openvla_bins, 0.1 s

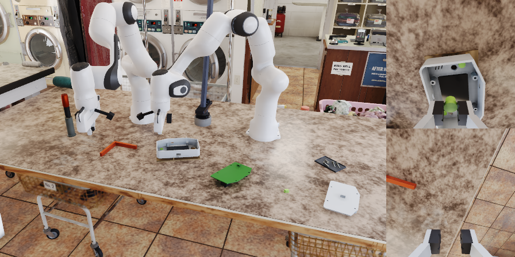R -438 6 1378, 2 90 44, -2 44 -90, 22. L -154 7 1508, -4 89 45, 2 -45 89, 15. Camera 808, 0 -90 -44

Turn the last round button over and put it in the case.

127 128 128 128 128 128 71 129 135 133 126 131 127 30
